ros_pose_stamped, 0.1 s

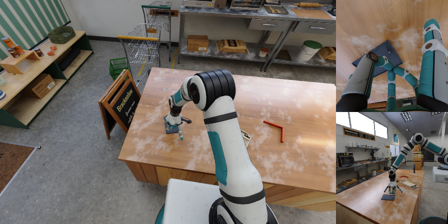R 556 245 57, -2 5 -100, -36 93 5, 5, tips 0 -9 132, 100 -33 139, 7 8 132, -7 8 132, -100 -33 139. Base. Camera 17 200 900, 61 9 -78, 15 -99 0
pose: {position: {x: 0.5558, y: 0.2453, z: 0.0569}, orientation: {x: 0.184, y: -0.983, z: -0.025, w: 0.004}}
gripper: {position: 0.0048}
thumb: {thumb_x: 0.0000, thumb_y: -0.0095, thumb_z: 0.1319}
index: {index_x: 0.1005, index_y: -0.0329, index_z: 0.1393}
middle: {middle_x: 0.0069, middle_y: 0.0083, middle_z: 0.1320}
ring: {ring_x: -0.0071, ring_y: 0.0082, ring_z: 0.1319}
little: {little_x: -0.1004, little_y: -0.0326, little_z: 0.1394}
base: {forward: 0.0000, left: 0.0000, turn_left: 0.000}

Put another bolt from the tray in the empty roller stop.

pose: {position: {x: 0.5621, y: 0.2017, z: 0.0688}, orientation: {x: 0.130, y: -0.991, z: -0.005, w: 0.019}}
gripper: {position: 0.0024}
thumb: {thumb_x: 0.0000, thumb_y: -0.0089, thumb_z: 0.1313}
index: {index_x: 0.1026, index_y: -0.0332, index_z: 0.1379}
middle: {middle_x: 0.0050, middle_y: 0.0082, middle_z: 0.1310}
ring: {ring_x: -0.0056, ring_y: 0.0079, ring_z: 0.1309}
little: {little_x: -0.1021, little_y: -0.0332, little_z: 0.1382}
base: {forward: -0.0001, left: -0.0002, turn_left: 0.000}
